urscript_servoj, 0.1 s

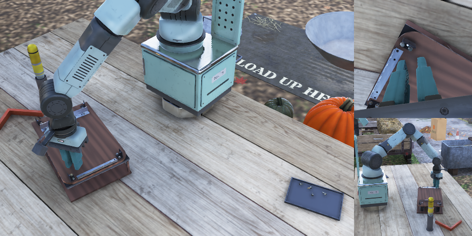R joints -31 58 -37 96 48 43 125, 512 26 106, 0 0 -100, 43 -90 0, 16. Camera 835 708 871, -56 -51 -66, -67 75 -1
servoj([-0.5461, 1.0094, -0.6417, 1.6808, 0.8429, 0.7457, 2.1792])
rq_move(211)

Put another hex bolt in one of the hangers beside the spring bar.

servoj([-0.5474, 1.0041, -0.6446, 1.6853, 0.8398, 0.7483, 2.1785])
